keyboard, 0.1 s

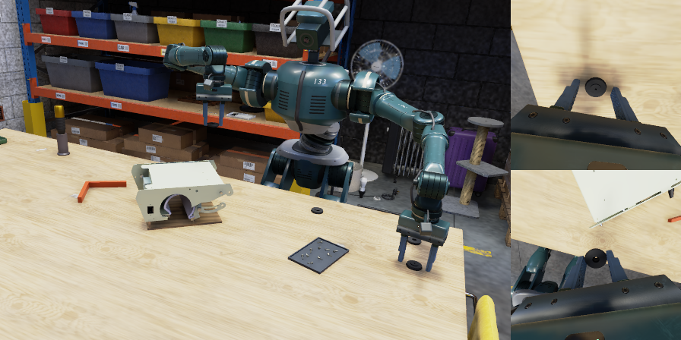R -118 336 1341, 0 100 0, -99 0 -11, 38. L 437 562 921, 0 100 1, -83 -1 56, 58. Base. Camera 579, 2 35 94, 100 -6 0

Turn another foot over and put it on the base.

R> x38 L> f2
